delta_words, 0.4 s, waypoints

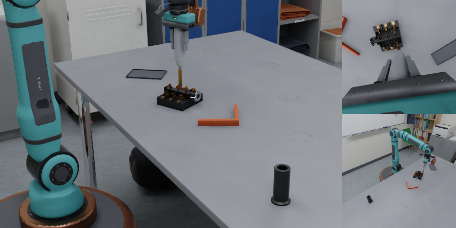R 10 576 1933, -1 100 0, -79 -1 62, 37. Base. Camera 764, -1 40 92, 100 3 0

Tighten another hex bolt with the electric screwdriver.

R right 1 near 3 tipaway 0 close 37
